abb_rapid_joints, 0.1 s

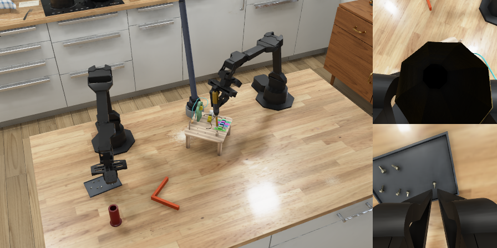R joints -14 3 128 0 49 -8, 351 -545 25, 0 0 -100, 11 99 0, 8. L joints 66 16 71 2 68 -5, 268 -9 233, 14 -40 -91, -94 -33 -1, 28. Camera 1589 -671 1310, -73 28 -63, 37 93 -1
T_ROB_R: MoveAbsJ [-14.3,2.7,128.0,-0.3,49.4,-7.9], vmax, fine, tool0;
T_ROB_R: g_MoveTo 7.6;
T_ROB_L: MoveAbsJ [65.9,15.5,71.3,1.9,68.4,-5.3], vmax, fine, tool0;
T_ROB_L: g_MoveTo 27.5;

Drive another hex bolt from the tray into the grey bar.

T_ROB_R: MoveAbsJ [-14.6,3.3,128.9,-0.2,47.8,-8.3], vmax, fine, tool0;
T_ROB_L: MoveAbsJ [65.9,15.5,71.4,1.9,68.4,-5.3], vmax, fine, tool0;
T_ROB_L: g_MoveTo 22.6;
